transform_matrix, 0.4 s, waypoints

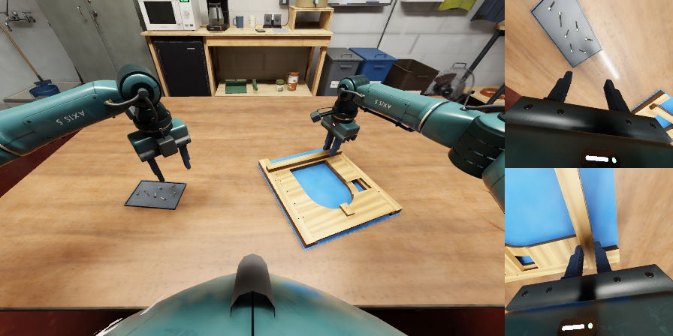R 617 -266 44, 1 0 -100, 94 33 1, 21. L 450 199 112, 0 0 -100, 64 -77 0, 59. Base. Head 0 44. Camera 112 0 446, 72 0 -69, 0 -100 0
right matrix: -0.333 0.943 0.007 0.617 0.943 0.333 0.001 -0.266 -0.002 0.007 -1.000 0.044; gripper: 0.021
left matrix: 0.766 0.643 0.001 0.450 0.643 -0.766 -0.001 0.199 0.000 0.001 -1.000 0.112; gripper: 0.059
base: 0.000 0.000 0.000
head: 0.001 0.767

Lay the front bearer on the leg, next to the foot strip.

right matrix: -0.335 0.942 0.003 0.616 0.942 0.335 0.010 -0.269 0.009 0.006 -1.000 0.044; gripper: 0.015
left matrix: 0.766 0.643 0.001 0.450 0.643 -0.766 -0.001 0.200 0.000 0.002 -1.000 0.112
head: 0.005 0.767
